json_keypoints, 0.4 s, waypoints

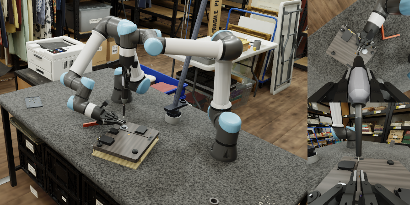R 421 -41 117, -48 85 -22, 87 50 1, 7. L 407 -22 356, 0 0 -100, -53 -85 0, 32. Camera 1482 1122 1032, -67 -59 -44, -69 72 9
{"right": {"points": [478.8, -142.5, 143.9, 409.2, -47.5, 117.3, 432.3, -34.2, 117.6]}, "left": {"points": [407.3, -21.9, 475.9, 393.6, -44.0, 355.9, 421.3, 0.2, 355.9]}}

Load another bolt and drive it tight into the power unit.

{"right": {"points": [479.7, -144.9, 143.7, 409.3, -50.3, 117.3, 433.9, -36.2, 117.6]}, "left": {"points": [407.3, -21.9, 477.2, 396.2, -39.9, 357.2, 418.7, -4.0, 357.2]}}
